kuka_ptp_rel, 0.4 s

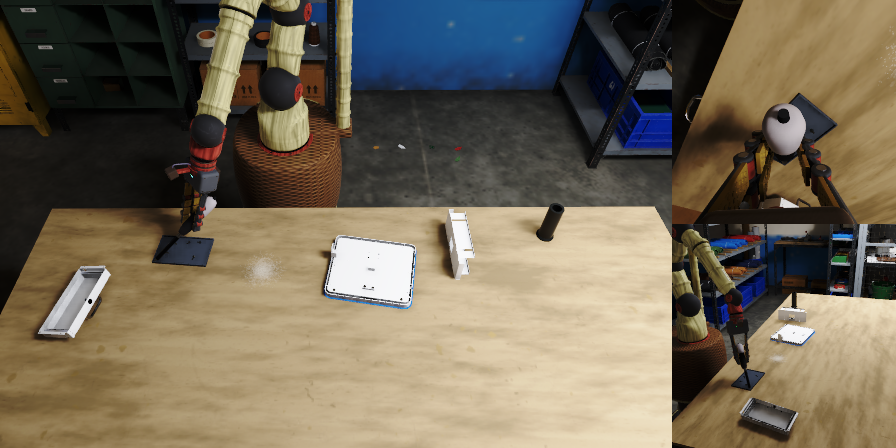R joints 22 -26 56 105 -22 29 -132, 432 -217 843, 21 -28 -94, 79 61 -1, 29. Torso joints 63. Base. Camera 1373 171 1893, -66 0 -75, 0 100 0

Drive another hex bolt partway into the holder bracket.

PTP_REL {A1 0.36, A2 -0.17, A3 -0.03, A4 0.30, A5 0.10, A6 -0.19, A7 -0.40}
GRIP(0.1)
